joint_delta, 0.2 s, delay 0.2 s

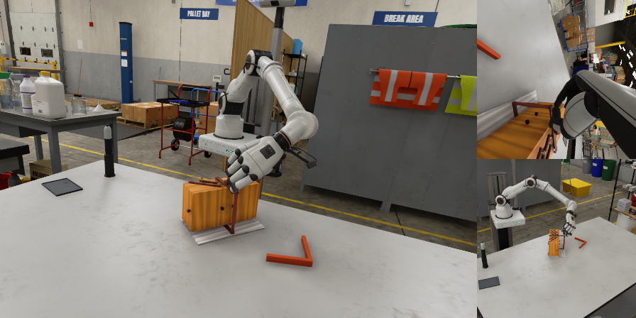R joints -55 50 72 148 -84 -94, 590 412 162, 6 -63 -77, 100 9 0, 0, tips 25 55 154, 26 77 156, 9 62 100, -14 58 89, -30 56 81. Torso joints 532. Base. Camera 1247 837 503, -81 -51 -30, -56 82 10

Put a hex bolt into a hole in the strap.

R478583398518365493501t500501500i500499500m500500500r500500500l500500500 B500500500
